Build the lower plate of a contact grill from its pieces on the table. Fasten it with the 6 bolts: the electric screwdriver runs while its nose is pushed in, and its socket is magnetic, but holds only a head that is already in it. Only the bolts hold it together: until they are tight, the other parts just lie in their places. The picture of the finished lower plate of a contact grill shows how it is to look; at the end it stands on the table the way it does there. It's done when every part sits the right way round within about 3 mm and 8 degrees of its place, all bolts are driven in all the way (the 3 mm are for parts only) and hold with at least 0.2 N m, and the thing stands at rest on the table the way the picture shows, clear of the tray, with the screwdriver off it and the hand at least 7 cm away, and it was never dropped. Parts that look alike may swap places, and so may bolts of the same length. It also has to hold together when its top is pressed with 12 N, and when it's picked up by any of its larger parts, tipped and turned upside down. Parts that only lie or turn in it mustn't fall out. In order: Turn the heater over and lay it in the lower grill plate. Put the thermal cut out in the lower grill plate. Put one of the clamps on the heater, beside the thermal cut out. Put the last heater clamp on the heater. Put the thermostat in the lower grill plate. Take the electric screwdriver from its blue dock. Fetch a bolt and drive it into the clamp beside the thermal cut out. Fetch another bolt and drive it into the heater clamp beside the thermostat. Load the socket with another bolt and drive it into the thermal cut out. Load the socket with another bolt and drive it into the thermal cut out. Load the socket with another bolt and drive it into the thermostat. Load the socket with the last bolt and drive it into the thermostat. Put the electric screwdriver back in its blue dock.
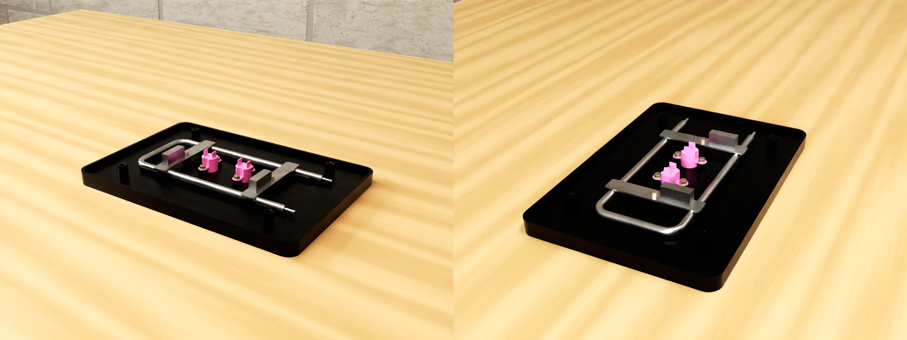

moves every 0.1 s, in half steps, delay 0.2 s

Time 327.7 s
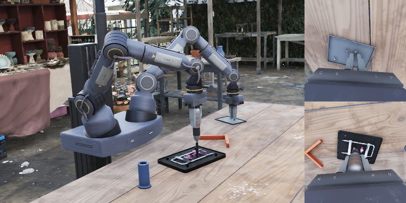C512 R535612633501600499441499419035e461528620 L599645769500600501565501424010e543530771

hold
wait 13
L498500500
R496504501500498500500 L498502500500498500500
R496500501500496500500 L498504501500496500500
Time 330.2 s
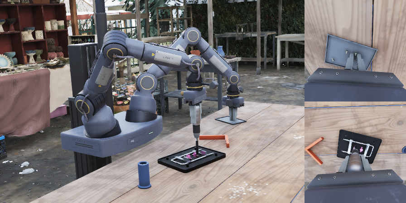C512 R535608633501600499446500416035e460527620 L599648769499600501568501427010e545532771

R498478500500506500500
R498486500500504500500
R498492500
hold
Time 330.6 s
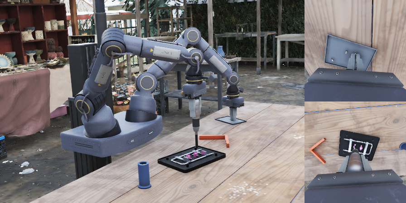C512 R535602634500600499441500419035e459525622 L599648769500600501568501427002e545532771

hold
hold
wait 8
R497496505 L496500501
R495492513 L496496501
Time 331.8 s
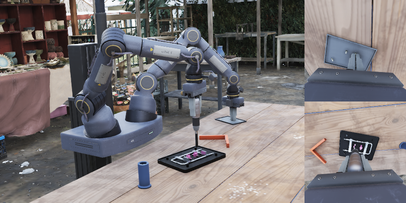C512 R535601633500600499441500419035e459525622 L599648769500600501568500427002e545532771

R489484528 L496488501
R484478541 L498478501
R480472557 L497468497500498502500
R477466571 L494460492498494501500
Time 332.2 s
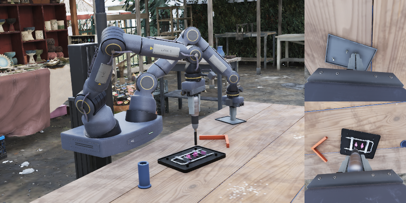C512 R534600638500600499441500419035e458524623 L599647769500600501568501427002e544531771

R475464578 L487460485495484503500
R473462584e496484524 L477462474490472506500
R474466580 L470472462487460509500
R476470574 L461482449486450515500
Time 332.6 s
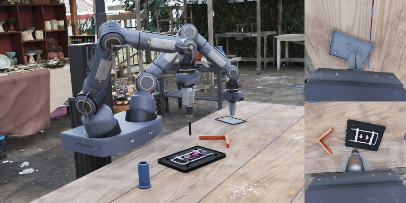C512 R529592656500600499441499419035e456519629 L596638766497600497576500435002e540527770

R479480563 L454490444485444519500
R484488550 L451494439485438521500
R488498532 L450496436486436525500
R491506520 L448498434485434527500
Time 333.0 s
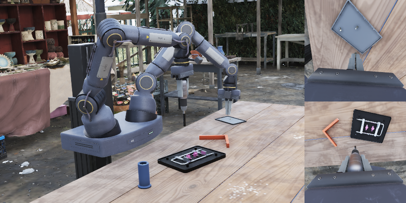C512 R526588668500600499441499419035e456517633 L589636756490598486594505465002e538524769

R494508509 L450498434487438530500
R497504503 L448496434490438533500
R498502500 L448496436491440537500
L448494436493440539500
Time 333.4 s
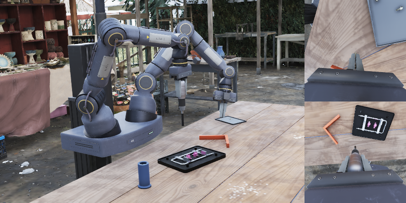C512 R525590672500600499441499419035e457516635 L578635742480593469596524511002e537523768

L449494438494442540500
L448496436496442542500
L450496436495446544500
L450496436497448547500
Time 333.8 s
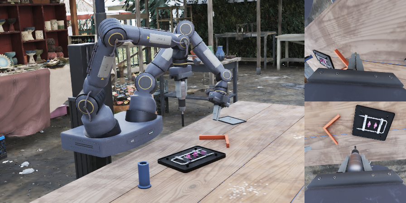C512 R525590672500600499441500419035e457516635 L566634726470583453567553551002e537523765

L452494437498450549500
L450494436500450551500
L451494439502454552500
L452494437503456556500
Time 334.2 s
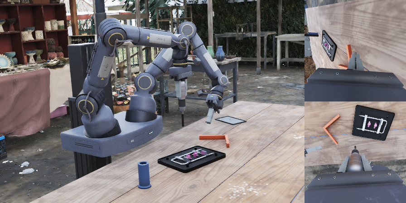C512 R525590672500600499441500419035e457516635 L557634714463572441526569568002e539524763

L452494437504458559500
L451494439504460559500
L451494439504464559500e525522471
L451494439506466559500
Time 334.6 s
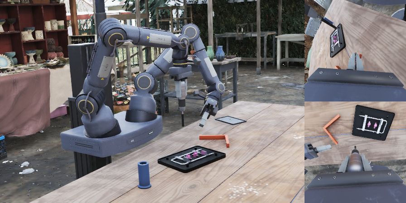C512 R525590672500600499441500419035e457516635 L547633701457557430474566570002e543527760

L449494438507468563500
L451494441509470566500
L453494441508476562500
L456494444508482553500
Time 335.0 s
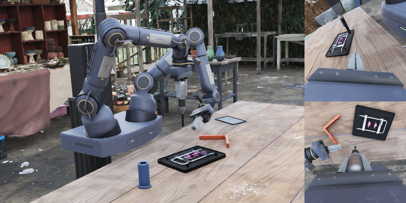C512 R525590672500600499441500419035e457516635 L537632688453541422432540562002e549532754

L462496452506486543500
L467496457505490532500
L475498465503494521500
L482498473502496511500
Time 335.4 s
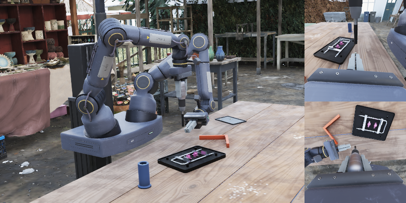C512 R525590672500600499441500419035e457516635 L528632677450527417416507553002e554539748

L488500483
L492500492
L495500497
hold
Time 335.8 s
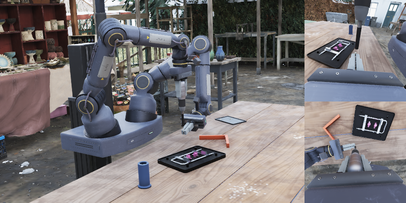C512 R525590672500600499441500419035e457516635 L525632671451524417414500551002e556542744

hold
hold
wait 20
R498500500500510500500
R499506498500526500500
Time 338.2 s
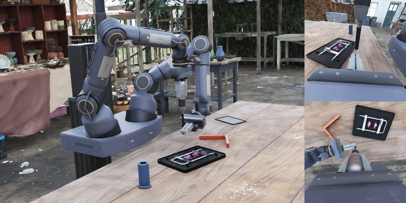C512 R525590672500600499441500419035e457516635 L524632671451524417414501551002e556542744

R497510497498538500500
R496508499498542500500
R498506500500540500500 L498496501
R498504500500540498500
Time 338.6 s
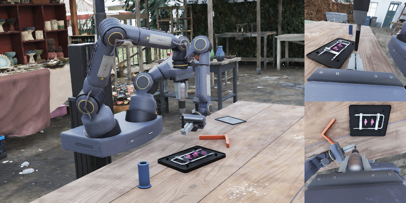C512 R525592672500600499426499433035e457516636 L524632671451524417414501551002e556542744

R496504499500540498500 L498498500
R498502501500540500500e501500502
R498500500500540500500
R498500500500540500500
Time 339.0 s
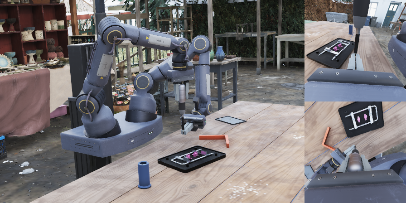C512 R525594672500600499409500458035e456515638 L524632671451525417414501551002e556542744

R498500500500510500500
R498500500500452500500
R498502500500410500500
R498502500500398500500
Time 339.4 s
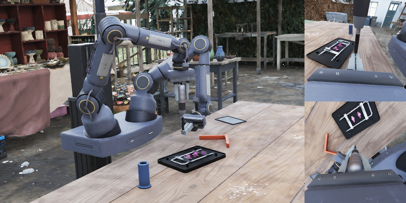C512 R525594672500600499405499470035e456514639 L524632671451525417414501551002e556542744

R498500501500398500500e513518472
R495500503500396500500
R494502501500396500500
R494502499500396500500
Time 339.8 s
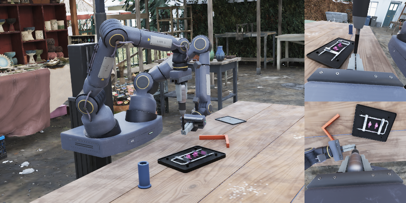C512 R525594672501600499458499409035e458518633 L524632671451525417414501551002e556542744

R497502497500444500500
R497500497500524500500
R499500498500582502500e498490516
R500500500498600501500
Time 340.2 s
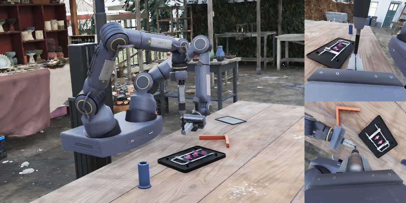C512 R524594672501600500499500400035e459520630 L524632671451525417414500551001e556542744

R500500500498604501500
R498500501498604500500
R498500501498604500500e495488521
R496500501498602500500
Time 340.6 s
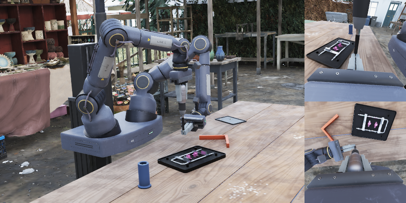C512 R525594672500600499425500434035e457516636 L524632671451525417414501551001e556542744

hold
R496500499500476500500
R498502500500418500500
R498502500500400500500
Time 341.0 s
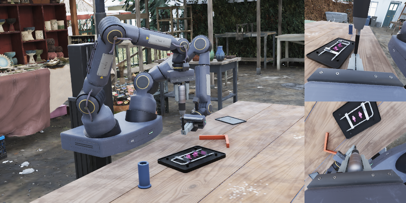C512 R525594672500600499405500469035e456514638 L524632671451525417414501551001e556542744

R496502499500418500500e512516476
R496504499500458500500
hold
L498496501498500501500
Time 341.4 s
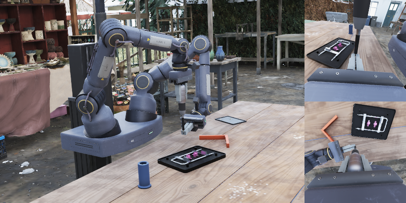C512 R525594672501600499440500420035e458517634 L524632671451525417414500551002e556542744

hold
hold
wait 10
R498500500498526500500
R498494500500568500500
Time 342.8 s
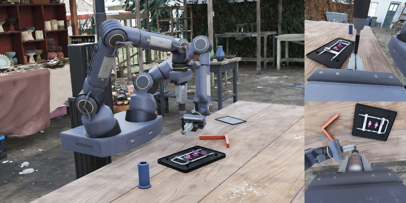C512 R525594672501600499441500419035e458517634 L524632671451525417414500551002e556542744

R498494500500596500500
R498498501498602500500
R498500500498550500500
R499500498500468500500
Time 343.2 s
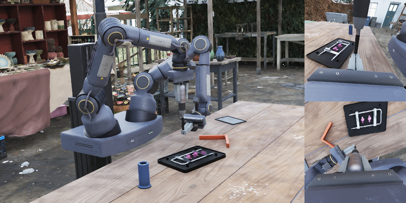C512 R525594672500600499409500459035e456514638 L524632671451524417414500551001e556542744

R499500498500414500500e514518475
R500500502498398500500
R498500501498398500500
R496500501500398500500
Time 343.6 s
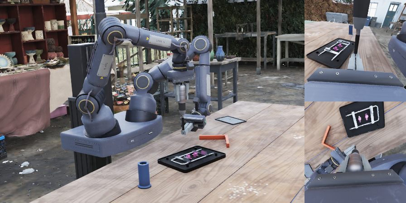C512 R525594672500600499417500444035e457516636 L525632671451524416414500551002e556542744

R496500501500398500500 L498498500
R494498499500398500500e511520472
R496498499500450500500
R499498498500534500500
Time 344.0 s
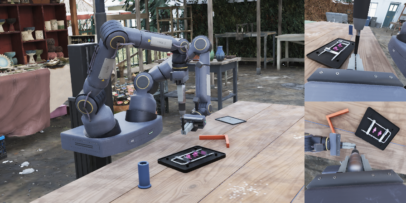C512 R524594672501600499479499402035e459519632 L524632671451524416414500551002e556542744

R498498500500586500500
R500498500500602500500
R500498502500604500500
R500498502500604500500e499490522
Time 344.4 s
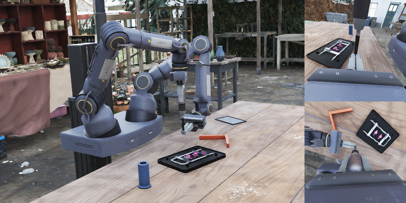C512 R524594672501600499472500404035e459518632 L525632671450524416414500551002e556543744

R497498503500604500500
R496498501500602500500
R496498501500550500500
R496498499500468500500
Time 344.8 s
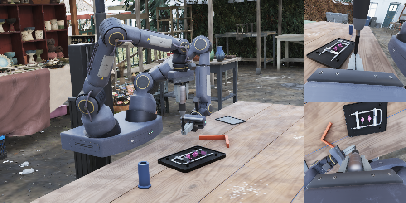C512 R525595672500600499413499451035e457515637 L525632671450524416414500551001e556543744

R498500500500414500500
R498500500500400500500e513518472
R496500499500424500500
R496500499502464500500
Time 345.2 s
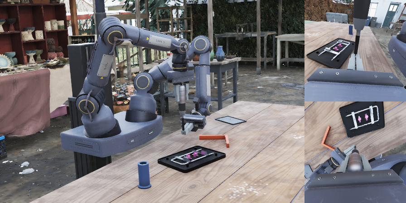C512 R525595672501600499417500444035e457515637 L525632671451524416414500551001e556542744

hold
R498500501
hold
R498500500500500500500
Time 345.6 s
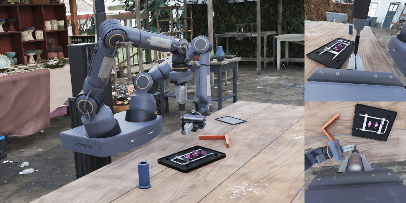C512 R525595672501600499441500419035e458517634 L524632671451524416414500551002e556542744

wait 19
L498498501500500500514
L498498501500500500508
hold
hold
hold
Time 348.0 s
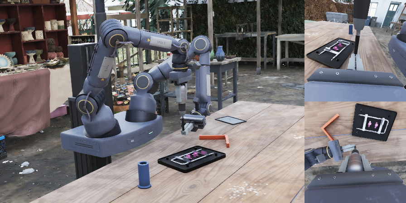C512 R525595672500600499441500419035e458517634 L524632671451524417414500551007e556542744

R498494501 L500498502
R498492501 L502498507
R499490498 L507496514500500498500
R499488494 L511494521499502494500
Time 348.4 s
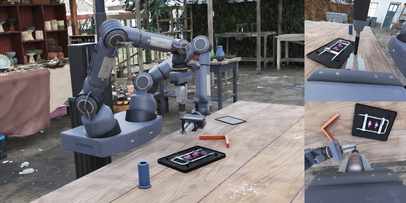C512 R525595672501600499441500419035e458517634 L525632671451524417414500551009e556542744

R502488482 L519494531497504485500
R503492470 L525494543495508476500
R507500452 L531498551494512464500
R510508441 L534500556491516451500
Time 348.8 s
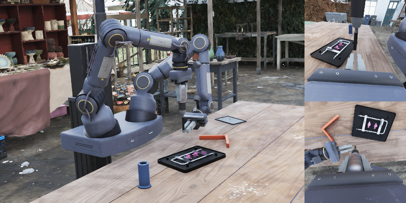C512 R525593670501600499441500419035e457517633 L528631676451526417415505552009e555540747

R514514427 L539504561492520440500
R513520419 L540506563491526436500
R513524419 L540506563491532434500
R513526429 L539506561491534436500
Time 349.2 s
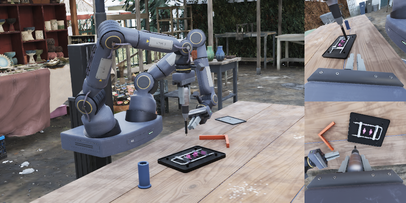C512 R527595658501600499441500419035e456518629 L535631688453538421428536560009e550533754

R510526441 L542506564493536437500
R506524456 L542506564494538439500
R503522470 L542504564494542439500
R502518484 L542506566496544441500
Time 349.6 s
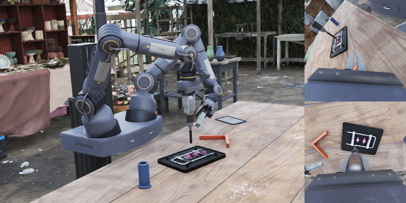C512 R531602641500600499441500419035e456522623 L546632703457557430476568569009e543527761

R499512494 L541506568497546444500
R498504500 L542504566497548446500
R498500501 L540502563498550448500
R498500501 L542504566500554449500
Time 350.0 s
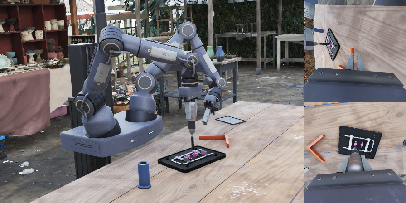C512 R531606638501600499441500419035e457524622 L555634717463571440529570565009e538524765

L542504566502556451500
L542504566503556453500
L544502566505560456500
L543504568506560458500
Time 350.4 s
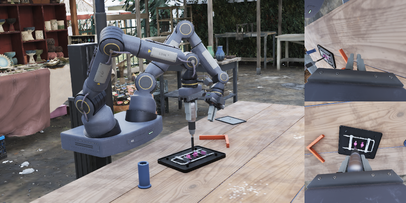C512 R531607638501600499441500419035e457524622 L564635729469582451570554547009e536523768

L542504566507562461500
L544502566509564463500
L544500566510564467500
L541502568511564470500
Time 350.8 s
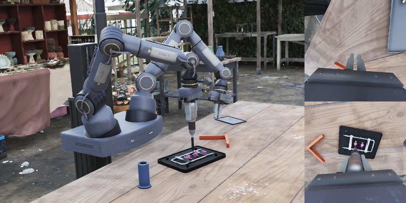C512 R531606638501600499441500419035e457524622 L575636745479593468597523503009e535523771

L541502568513566472500
L546500567515568473500e506506501
L541502561516564477500
L537506560515562481500
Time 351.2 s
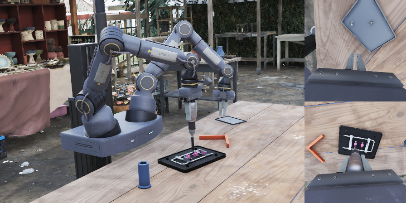C512 R531606638501600499441500419035e457524622 L584637760489598484590504457009e536524773

L531512551514550485500
L524518539513540489500
L515520524510526494500
L507522514505516497500
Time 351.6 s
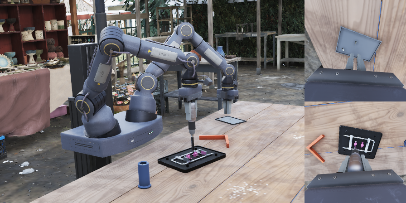C512 R531606638501600499441500419035e457524622 L592639771497600496568499426009e537526774

L502518507
L500512502500502498500
L498506500
L498502500
